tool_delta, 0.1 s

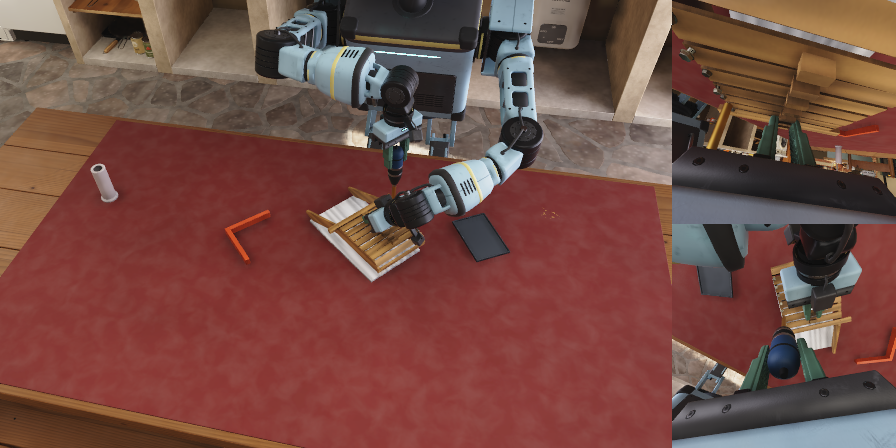R 113 985 1108, 0 100 0, -80 0 -60, 36. L 54 1139 1064, -44 70 56, -79 -1 -61, 17. Base. Camera 1241, -2 74 67, 100 3 0

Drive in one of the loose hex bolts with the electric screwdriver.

R501501507500500500490 L505499505501501500493
